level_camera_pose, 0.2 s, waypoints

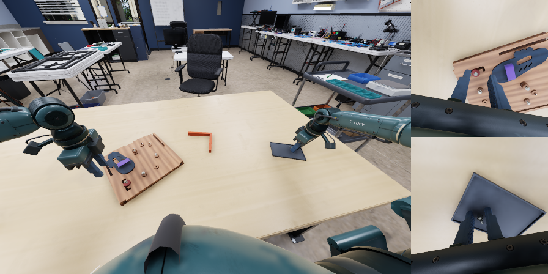R 438 487 461, -8 99 13, -86 0 -50, 21. L -341 373 265, 0 100 0, -20 0 98, 32. Base. Head -12 42. Camera 505, 0 67 75, 100 0 0
R609622365492599513414500450021 L415593316500600500480500598032 B500500500 E500500

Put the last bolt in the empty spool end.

R609622365492599514414500449000
